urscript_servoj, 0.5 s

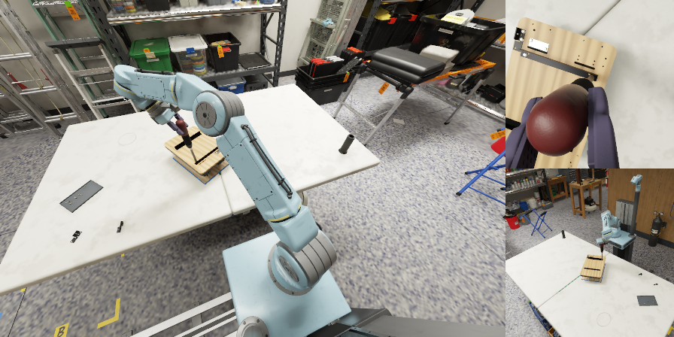R joints -16 50 35 53 -93 146 -75, 574 244 299, -25 -42 -87, -86 51 0, 34. Torso joints 483. Base. Camera 11 159 704, 59 -21 -78, -34 -94 0
servoj([-0.2848, 0.8802, 0.6065, 0.9175, -1.6250, 2.5411, -1.3169])
rq_move(135)
set_torso([0.483])
set_base([0.000, 0.000, 0.0000])

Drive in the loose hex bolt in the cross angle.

rq_move(165)
